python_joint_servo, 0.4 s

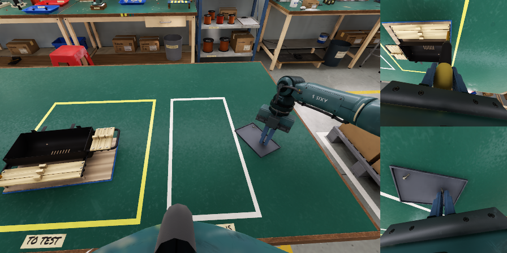R joints 72 40 -87 58 -84 83 56, 529 -299 21, -20 18 -96, -63 -78 -1, 6. L joints 76 98 -73 99 96 -68 -9, 420 531 219, 43 -8 -90, 18 98 0, 35. Torso joints 360. Base. Camera 110 -5 530, 70 -4 -71, -6 -100 0
right.servo_j([1.262, 0.690, -1.527, 1.016, -1.466, 1.455, 0.975])
right.gripper.move(0.006)
left.servo_j([1.330, 1.704, -1.266, 1.735, 1.677, -1.179, -0.153])
left.gripper.move(0.035)
torso.move(0.360)
base.move(0.000, 0.000, 0.000)

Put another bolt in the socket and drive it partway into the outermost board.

right.servo_j([1.256, 0.685, -1.528, 1.009, -1.468, 1.448, 0.972])
right.gripper.move(0.000)
left.servo_j([1.327, 1.703, -1.273, 1.734, 1.678, -1.168, -0.157])
left.gripper.move(0.000)
